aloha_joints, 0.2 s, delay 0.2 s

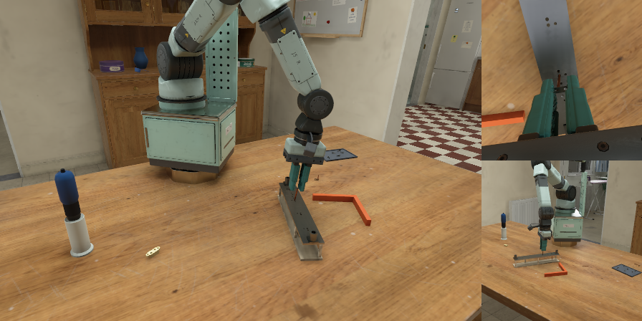R joints -47 51 27 109 -47 37 -90, 187 372 96, 5 -10 -99, 29 -95 11, 14. Camera 911 387 472, -89 -21 -40, -24 97 2
[-0.814, 0.897, 0.476, 1.902, -0.824, 0.643, -1.575, 0.15]

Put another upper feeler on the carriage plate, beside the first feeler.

[-0.787, 0.882, 0.463, 1.958, -0.863, 0.530, -1.556, 0.00]
